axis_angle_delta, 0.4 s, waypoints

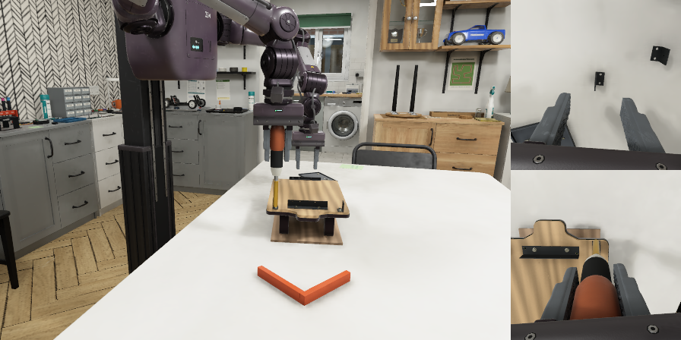R 491 -259 217, 0 -1 -100, -92 -40 1, 34. L 442 181 91, 0 0 -100, -92 -39 0, 50. Base. Camera 779 -1045 395, -39 89 -25, 92 40 1

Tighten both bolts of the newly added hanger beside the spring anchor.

right position: -0.1 0.1 0.3; rotation: 0.03 0.01 -1.00 5.0; gripper: 0.0
left position: 0.0 0.0 0.0
base: 0.0 0.0 0.0
